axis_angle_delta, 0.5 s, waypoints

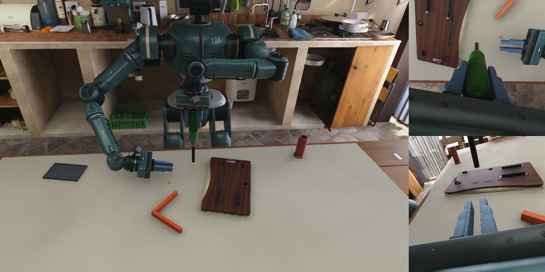R 422 -146 832, 1 98 -18, 100 -1 1, 12. L 434 -52 1035, 0 0 -100, -22 -98 0, 32. Base. Camera 1277 -112 1543, -83 10 -55, 10 99 2

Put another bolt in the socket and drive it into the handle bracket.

right position: 0.6 -0.2 -1.6; rotation: -0.98 -0.18 0.08 30.9; gripper: 0.9
left position: 2.3 11.4 -0.9; rotation: 0.79 0.61 0.00 0.3; gripper: 0.0
base: 0.0 0.0 0.0
